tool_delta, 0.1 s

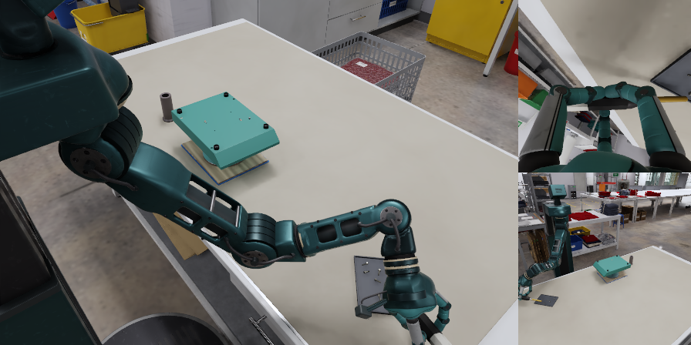R 319 743 364, 39 89 -24, 28 14 95, 15, tips 0 -7 143, 7 4 144, -28 16 153. Base. Camera 813, 0 67 74, 100 -1 0

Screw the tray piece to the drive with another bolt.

R502500505500500500485t500505497i485491488m540477474 B500500500
